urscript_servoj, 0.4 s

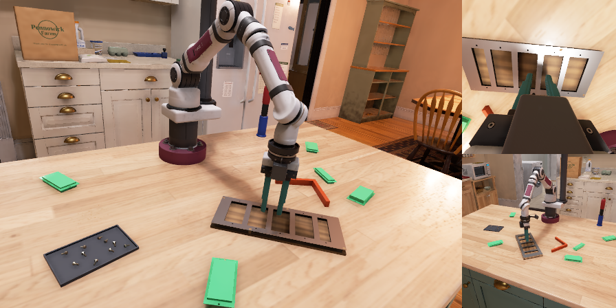R joints -1 48 87 -14 53 34, 461 9 46, -1 0 -100, -73 -68 1, 27. Camera 863 -447 431, -73 56 -39, 58 81 9
servoj([-0.0194, 0.8461, 1.5141, -0.2432, 0.9164, 0.6013])
rq_move(168)

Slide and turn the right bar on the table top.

servoj([-0.0177, 0.8511, 1.5187, -0.2352, 0.8996, 0.6011])
